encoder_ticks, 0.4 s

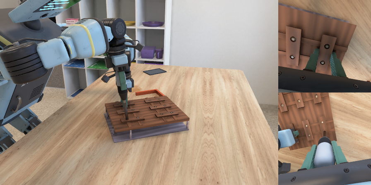R joints 133 26 -84 89 -85 95 -148, 561 -100 976, 11 5 -99, 53 -85 1, 36. L joints 126 19 -98 92 -87 83 -75, 517 46 829, 0 0 -100, -52 85 0, 29. Torso joints 326. Base. Camera 837 -894 1286, -24 90 -38, 97 25 -1
3561,2340,1091,3056,1084,3131,363,36,3478,2259,932,3096,1057,2989,1190,29,326,0,0,2048

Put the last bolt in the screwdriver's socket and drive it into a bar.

3563,2348,1092,3026,1104,3132,328,0,3462,2256,919,3091,1042,2974,1190,0,323,0,0,2048
